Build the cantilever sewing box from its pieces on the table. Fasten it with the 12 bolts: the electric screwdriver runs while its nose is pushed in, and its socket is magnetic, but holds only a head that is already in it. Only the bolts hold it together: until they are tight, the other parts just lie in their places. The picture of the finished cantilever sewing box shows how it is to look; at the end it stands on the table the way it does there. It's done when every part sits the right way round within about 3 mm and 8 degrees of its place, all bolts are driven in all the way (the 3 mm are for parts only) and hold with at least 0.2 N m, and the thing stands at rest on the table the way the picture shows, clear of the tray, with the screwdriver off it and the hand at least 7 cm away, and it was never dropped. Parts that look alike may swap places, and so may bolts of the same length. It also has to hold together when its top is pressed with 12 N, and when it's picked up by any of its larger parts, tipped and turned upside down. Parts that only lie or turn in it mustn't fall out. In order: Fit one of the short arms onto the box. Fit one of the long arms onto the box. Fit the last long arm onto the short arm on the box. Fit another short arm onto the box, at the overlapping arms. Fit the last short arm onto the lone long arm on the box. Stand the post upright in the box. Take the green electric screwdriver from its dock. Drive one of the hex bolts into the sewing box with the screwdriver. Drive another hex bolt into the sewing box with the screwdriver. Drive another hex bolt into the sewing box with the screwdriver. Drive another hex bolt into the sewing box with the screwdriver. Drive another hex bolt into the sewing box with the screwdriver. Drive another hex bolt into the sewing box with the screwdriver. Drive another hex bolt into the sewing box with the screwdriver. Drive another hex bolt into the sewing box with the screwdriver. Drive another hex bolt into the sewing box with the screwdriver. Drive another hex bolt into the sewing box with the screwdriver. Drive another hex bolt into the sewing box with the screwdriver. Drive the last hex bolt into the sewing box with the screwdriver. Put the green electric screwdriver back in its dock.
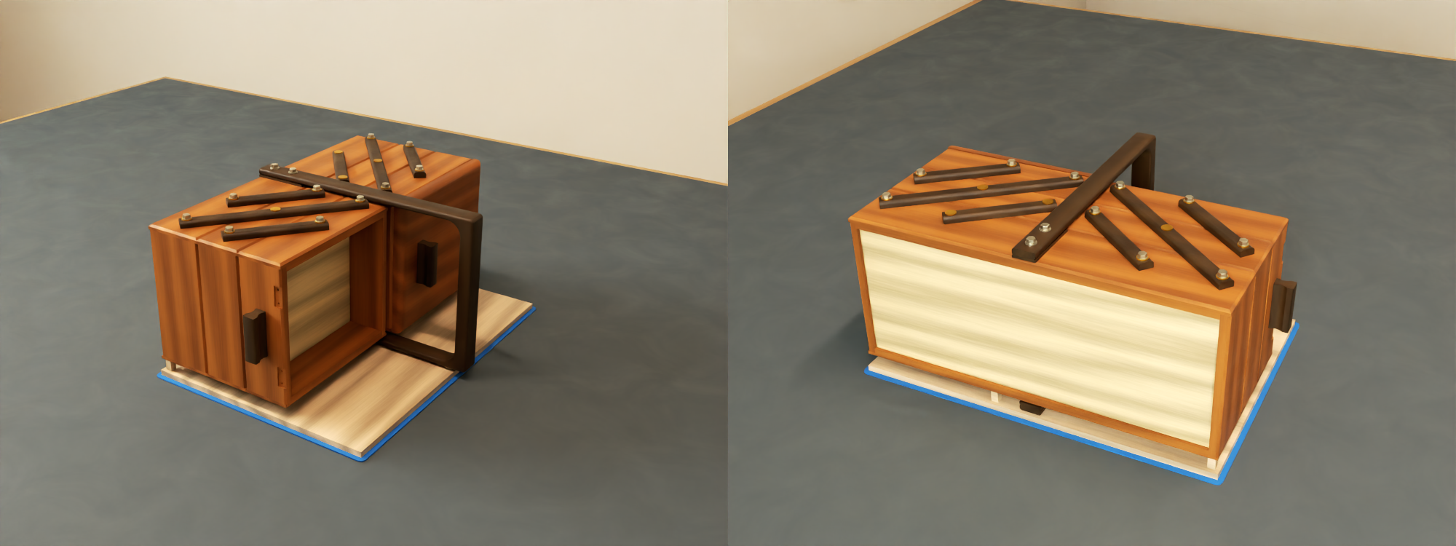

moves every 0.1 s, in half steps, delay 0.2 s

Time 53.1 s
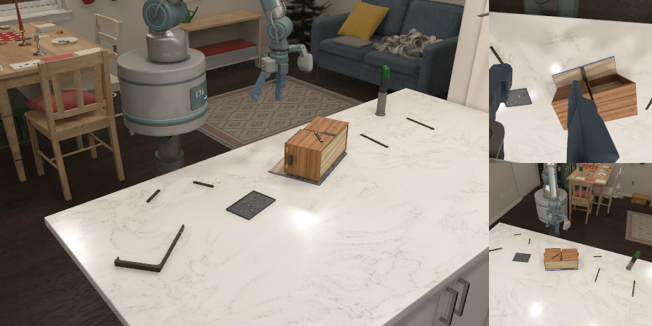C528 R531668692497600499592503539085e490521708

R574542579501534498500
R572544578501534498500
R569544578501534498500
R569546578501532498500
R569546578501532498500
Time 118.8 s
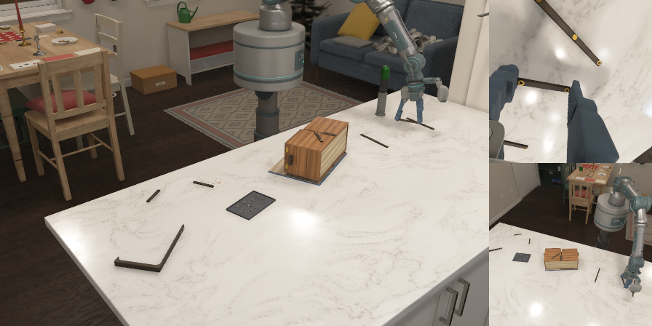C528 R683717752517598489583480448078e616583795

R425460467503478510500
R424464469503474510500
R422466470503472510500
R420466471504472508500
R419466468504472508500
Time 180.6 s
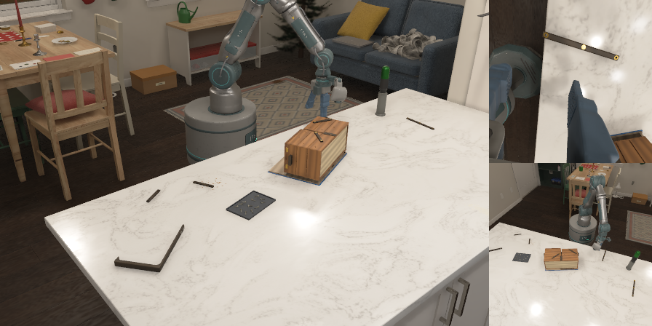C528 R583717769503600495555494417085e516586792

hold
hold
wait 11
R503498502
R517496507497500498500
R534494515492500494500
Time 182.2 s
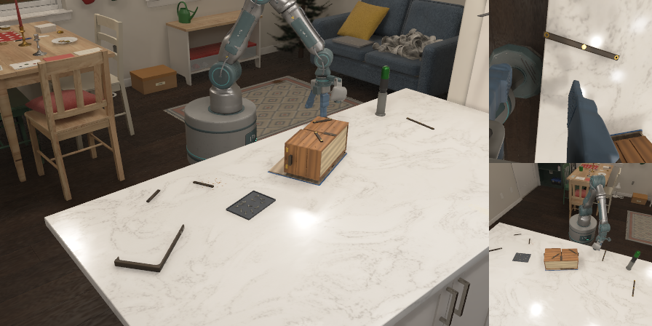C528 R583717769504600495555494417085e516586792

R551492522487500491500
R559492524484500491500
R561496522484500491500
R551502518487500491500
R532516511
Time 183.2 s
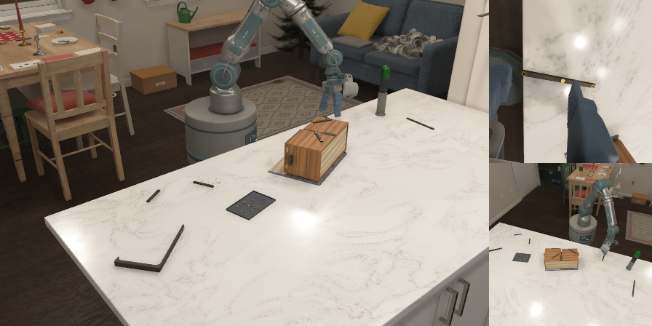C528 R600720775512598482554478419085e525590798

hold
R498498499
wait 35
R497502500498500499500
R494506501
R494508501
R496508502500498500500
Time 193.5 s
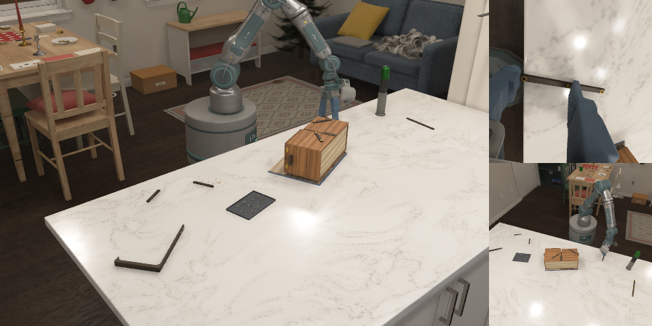C528 R599725776513597481554477419076e527591798

R490414473497502488500
R485412459495504489500
R479418447498506493500
R476428438498508496500
R470436429497508498500
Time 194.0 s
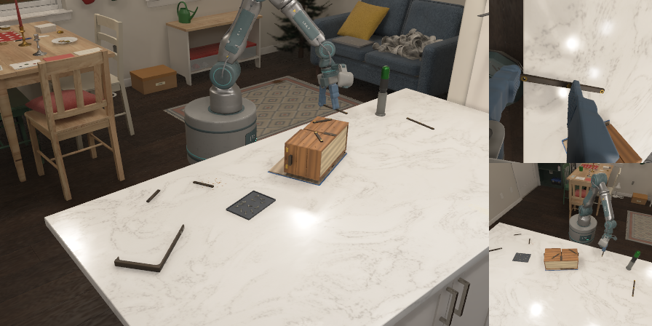C528 R596705769521595478550470419076e511583798

R468444425496510499500
R466452421496512502500
R467458416498512503500
R467464414498512503500
R465468412498512503500
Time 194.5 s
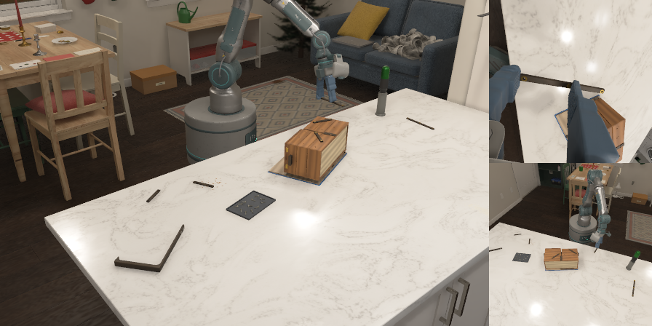C528 R589692749520595475543469415076e501580795

R464474414499512504500
R464478414499514504500
R462482413499514504500
R463482411499512504500
R466482411501510506500
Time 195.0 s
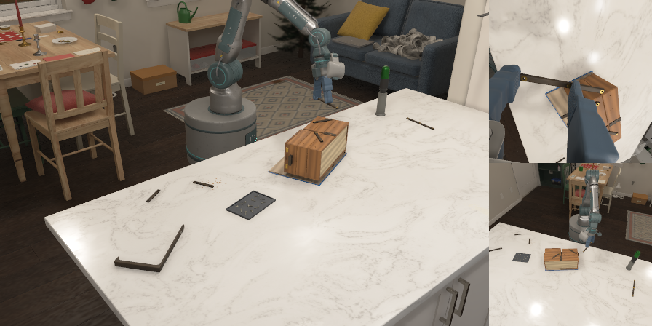C528 R580686727514595474534470411076e499580790

R466484408502510504500
R464486407502510504500
R461486407500510503500
R463486408500510503500
R466486408500510503500
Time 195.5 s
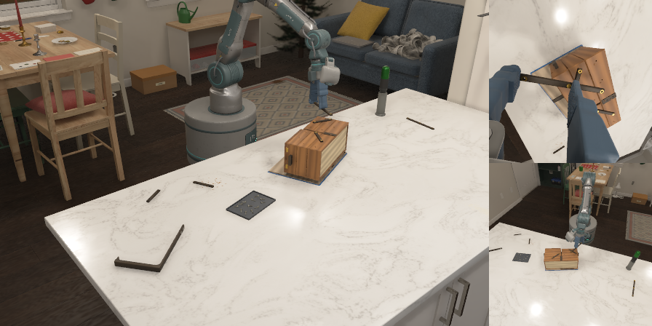C528 R571683704508597476527474407076e502583780

R466488408502508501500
R466490408502506501500
R466492408502506501500
R466498411502506501500
R465504412500506500500
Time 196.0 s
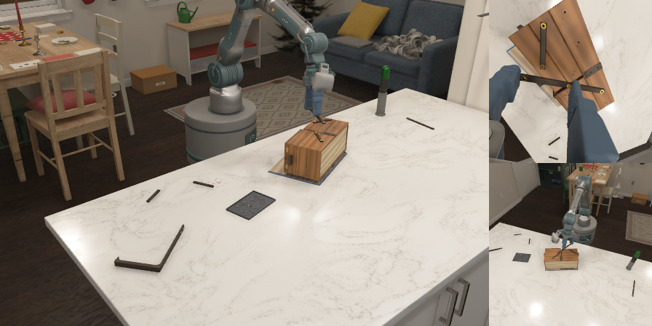C528 R563680680506597478521477405076e504588766

R467510416498508499500
R474518431497508500500
R485528457499506502500
R493528480
R496514495
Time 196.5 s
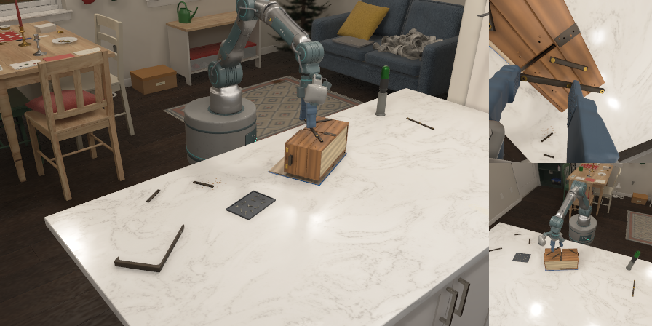C528 R556685661504598479516478404076e506596754

R497500500500500500500
hold
hold
hold
hold
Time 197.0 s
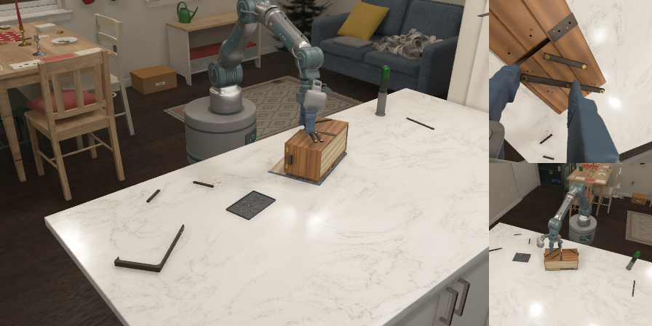C528 R556687660504598479516479404076e506597752

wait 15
R499502504
R499510504
R498514506
R498514506
R499512504
R500510503
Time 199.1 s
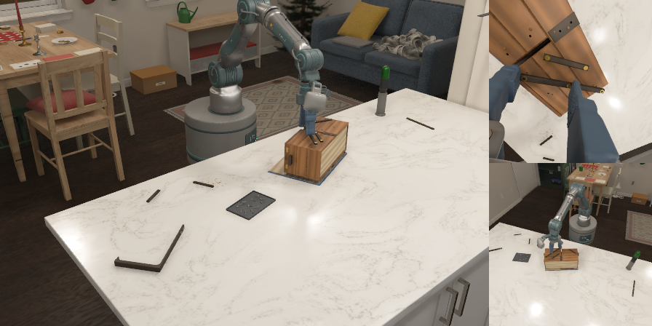C528 R556689660504598479516479404076e506597752

R500506503
hold
hold
hold
hold
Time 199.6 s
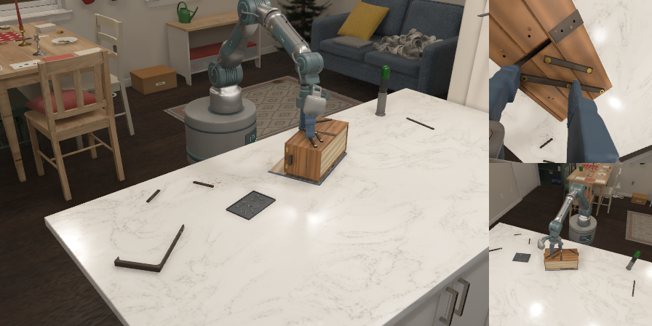C528 R556692660504598479516479404076e507597752

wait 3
R498498503
R498500503
R499502502
hold
R499502502
hold
hold
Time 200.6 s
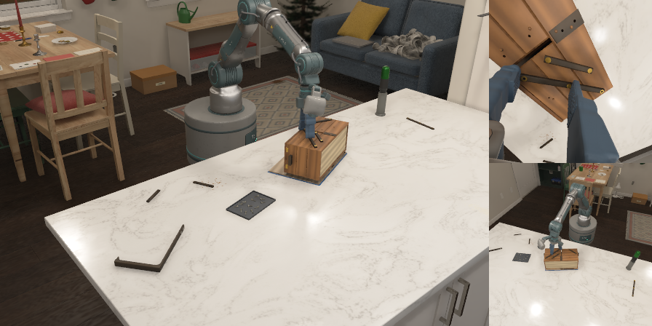C528 R556692660504598479516479404076e507598751

hold
R499500502
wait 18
R499500502498500499509
hold
hold
hold
hold
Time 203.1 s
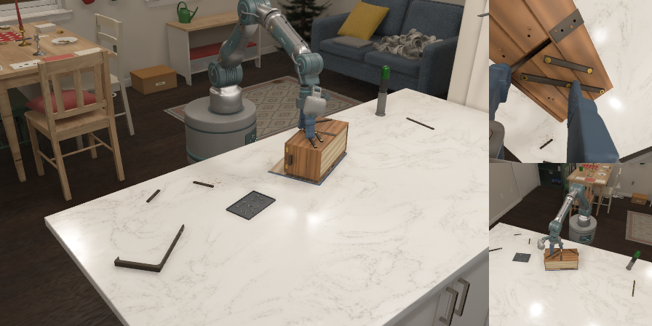C528 R556692660504598479516479404085e507598751

R499496502
R499494502
R499488502
R499478502
R499458502
R499448502
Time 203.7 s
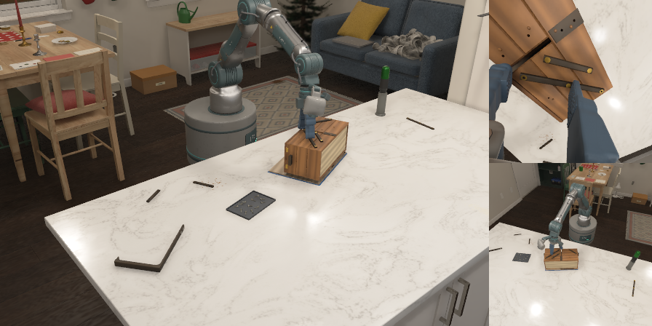C528 R556691660504598479516478404085e506597752

R500462503
hold
hold
R498498503
hold
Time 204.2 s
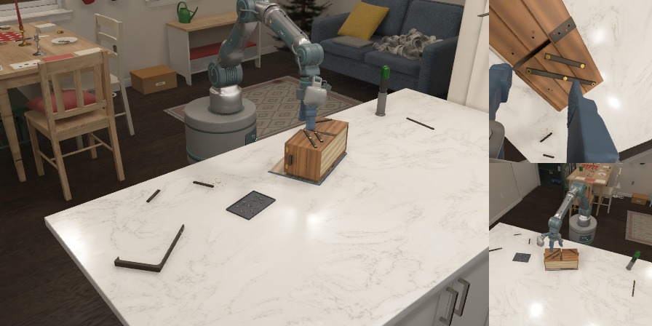C528 R556684660504598479516478404085e506596753

hold
hold
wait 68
B501501500
B505505500
B510511500
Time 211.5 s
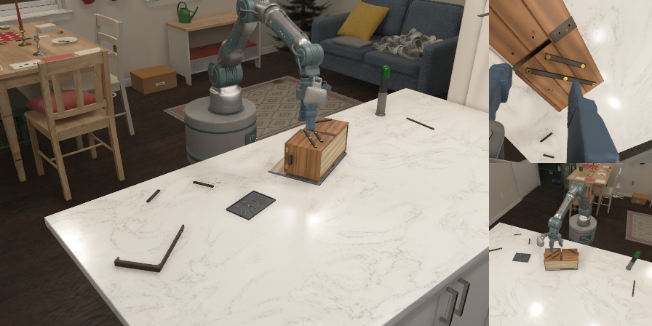C528 R556684660504598479516478404085e506596753

B516518500
B521524500
B526530500
B530535499
B535539499
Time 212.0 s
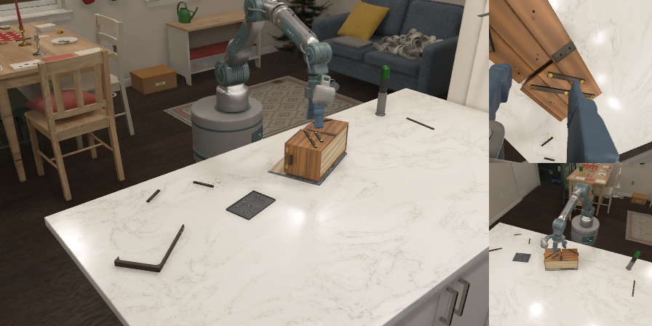C528 R567684666504598479516479404085e517596759

B539544500
B543548500
B546552500
B548554499
B549556499
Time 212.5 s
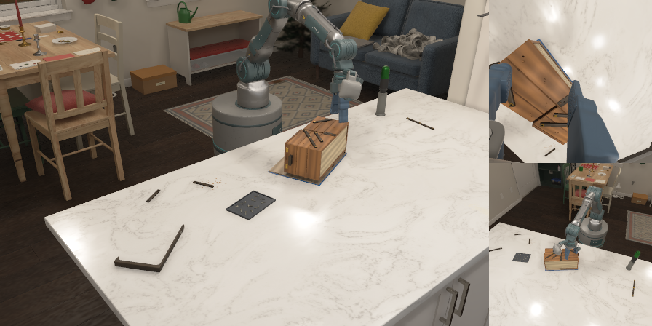C528 R594684680504598479516478404085e544596773

B551557499
B552558500
B551558500
B550557500
B549555499
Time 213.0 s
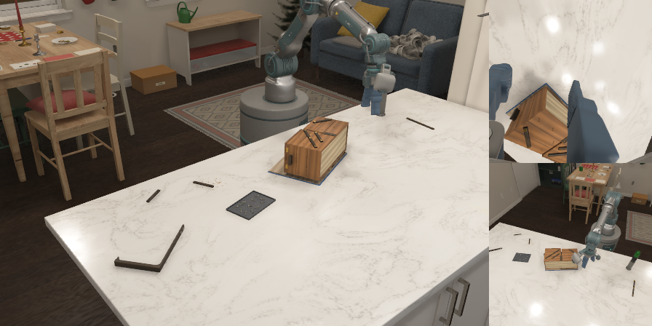C528 R628684698504598479515479404085e578596791

B548553499
B545551500
B541547500
B538543500
B534538499
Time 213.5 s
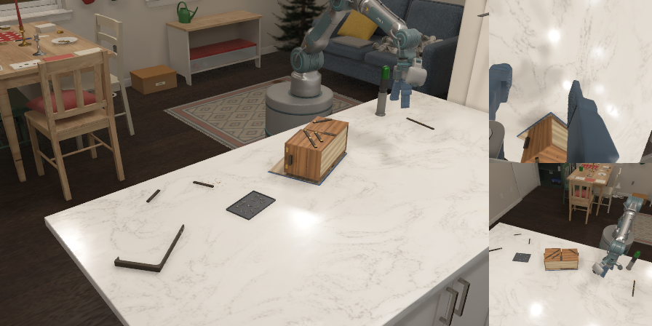C528 R659684714504598479515478404085e609596807

B530533499
B524528500
B519522500
B514516500
B509509500
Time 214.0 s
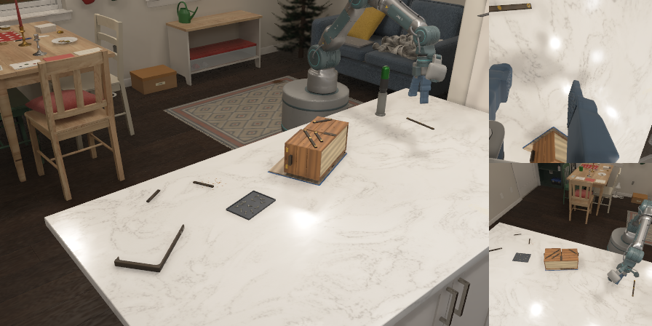C528 R677684724504598479515478404085e627596817

hold
hold
hold
hold
hold
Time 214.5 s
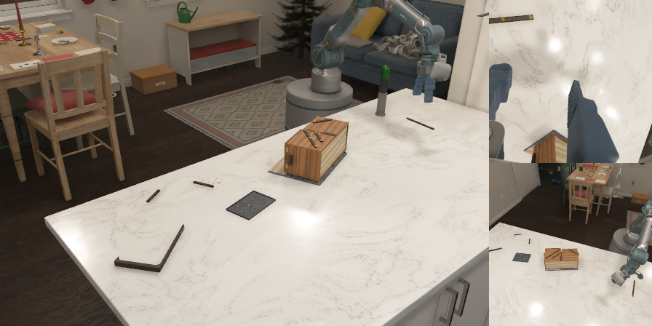C528 R680684725504598479515478404085e630596818

hold
hold
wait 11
R501484508500498500500
R504468518500496500500
R509470532502486501500
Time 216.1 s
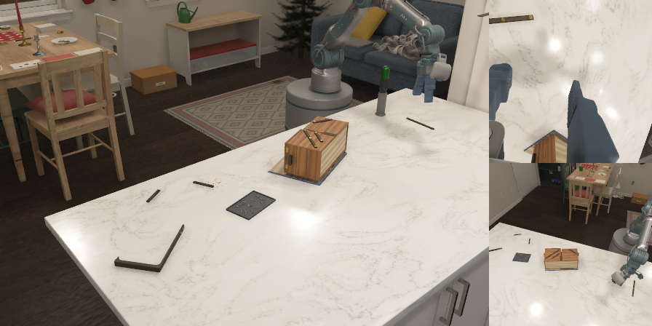C528 R680684725504598479515479404085e630596819

R514490542503472500500
R517512547504458501500
R516520549506450502500
R515522551506444505500
R514524552506440505500
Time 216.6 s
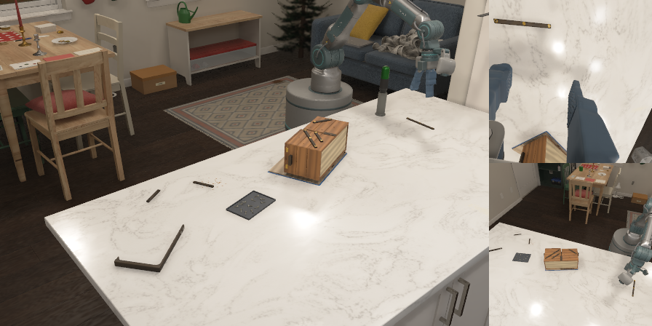C528 R684683735508598483541481411085e629593823

R515526551506438505500
R513530549506438505500
R513532547506438505500
R513534547505438506500
R513532549504440505500
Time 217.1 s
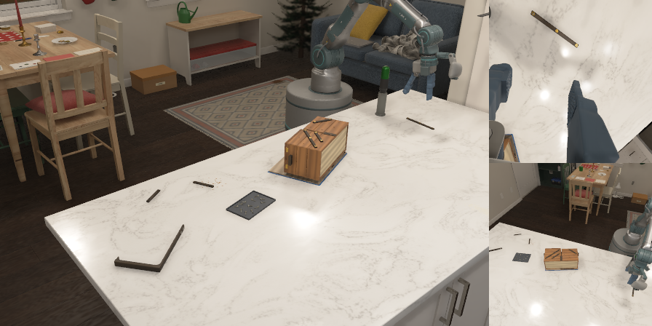C528 R688690747509599493582488444085e631592825

R515534551502440507500
R512534551502438507500
R511536550501438508500
R508536546500438507500
R510536547500438507500
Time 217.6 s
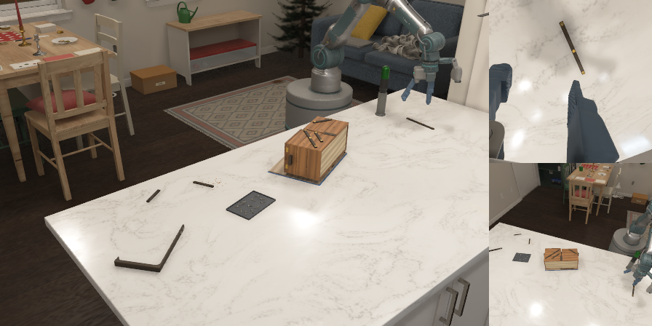C528 R691700759505600500600495495085e634593826

R511538543500442507500
R509538539500446507500
R507538535498452506500
R507542535498460503500
R505544526499474502500
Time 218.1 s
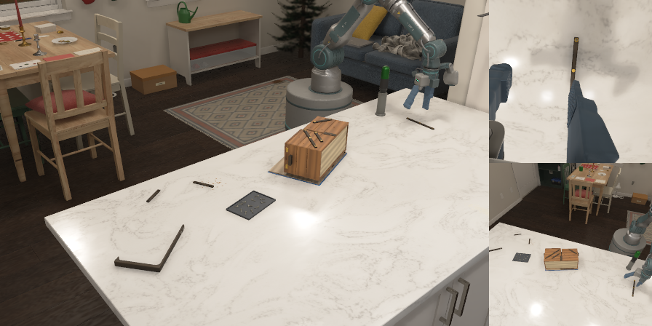C528 R694710769498600500590501544085e639594828

R501546516500488500500
R501532506500496500500
R499514504
hold
hold
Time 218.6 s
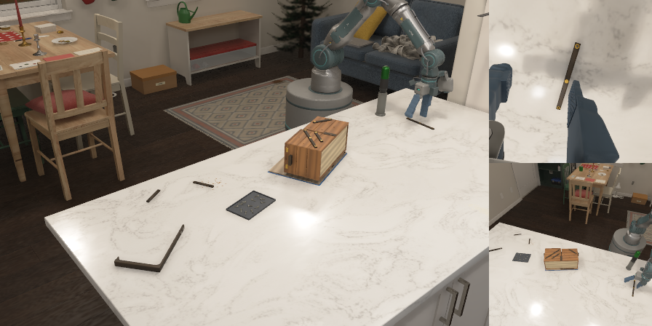C528 R695720772498600499584503555085e643597827

hold
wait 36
R500504500
R500516500
R500526500
R500528500
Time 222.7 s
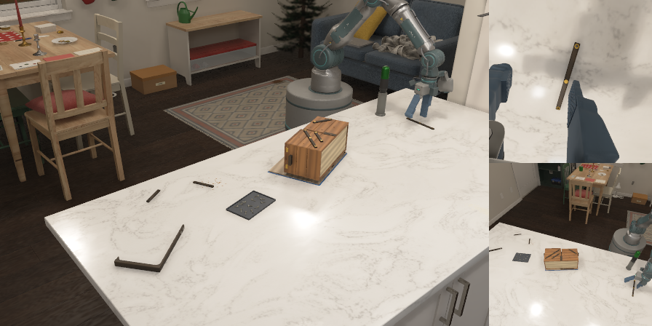C528 R695720772498600499584503555085e643597826

R499526502498500499500
R499520502
R494510498498504499500
R485502494500510500500
R475498489500520500500
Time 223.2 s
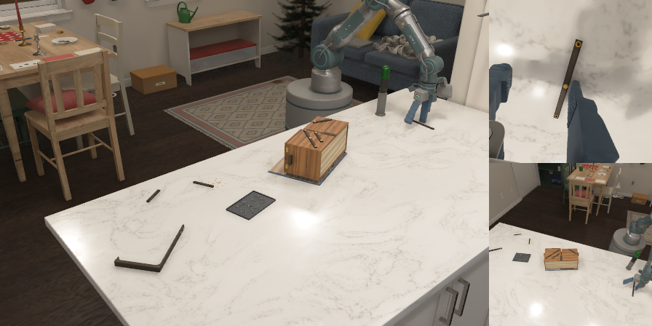C528 R695727772498600499584502554085e645600824

R471496486500530500500
R468496486499538502500
R467496488499540502500
R465496490500540500500
R464496491498540499500
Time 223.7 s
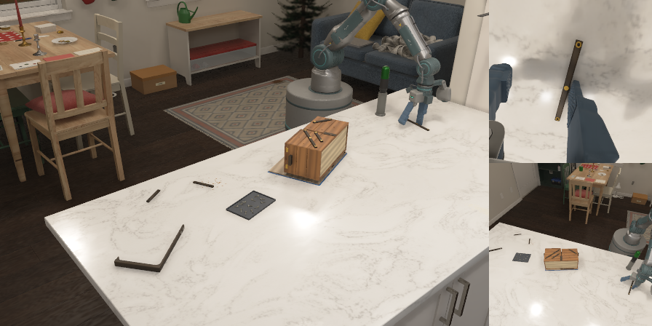C528 R688727769497600499594503533085e642599822

R460498493498538499500
R457498498500536500500
R448498499500526500500
R440496503
R435496504499502502500
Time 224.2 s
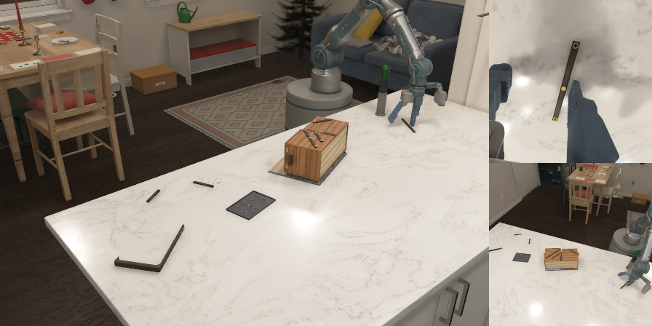C528 R679727766498600500600502500085e637597821

R432498505
R433498503
R432498502
R433496503
R432496505
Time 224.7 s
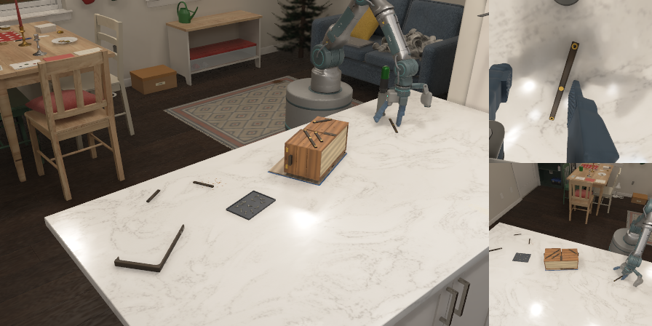C528 R662727767497600500600503498085e628593822

R432498505
R432498505
R433498503
R433496503
R430498504
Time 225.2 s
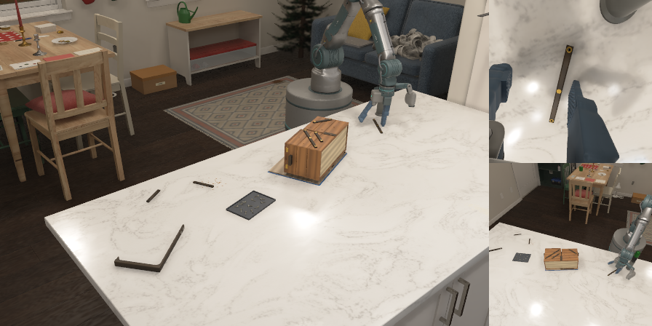C528 R645727767498600500600502498085e620590823

R432498502
R433498503
R433496503
R432496505
R432498505
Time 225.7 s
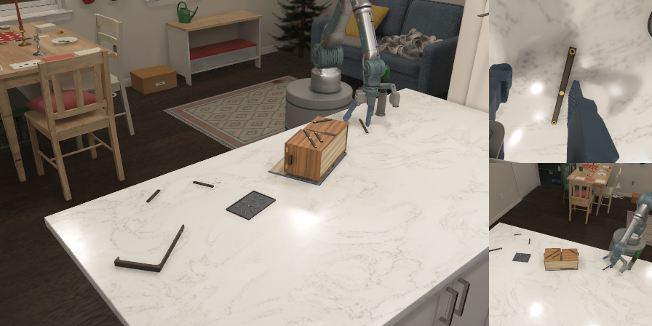C528 R629727767498600500600502498085e612588824

R433498503
R433498503
R432498502
R433498503
R432498505
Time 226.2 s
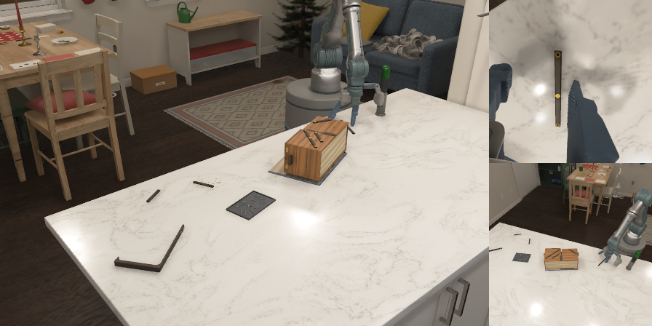C528 R612727768498600500600502498085e604587825

R435496504500498500500
R440498503500488500500
R452498502499472502500
R460498500500462503500
R464496498500460503500
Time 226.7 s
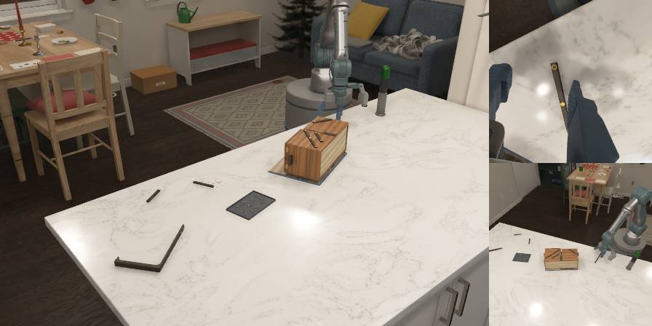C528 R596727768498600500600502504085e598587825

R465498497500462500500
R466498495500464500500
R476498495499474502500
hold
hold
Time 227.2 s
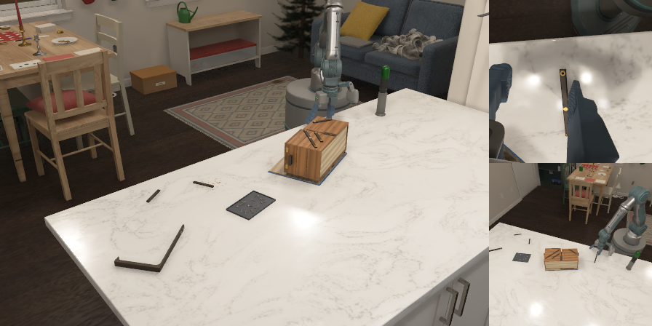C528 R587727767498600499593502537085e594587824

R499496502
hold
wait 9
R500498503
R502496504
R502486504501504498500
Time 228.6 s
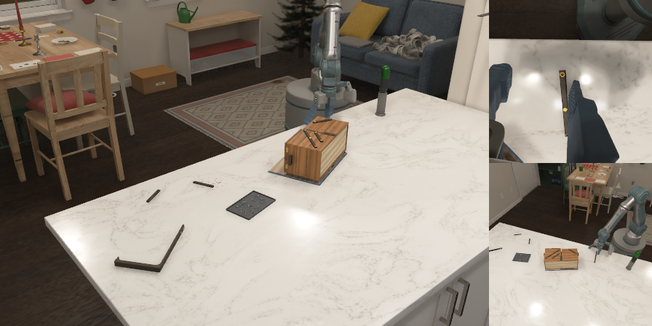C528 R586727767497600499592503539085e594587825

R500476503501510498500
R499476502501522496500
R499486502502534494500
R497490500502546491500
R497490500502552491500
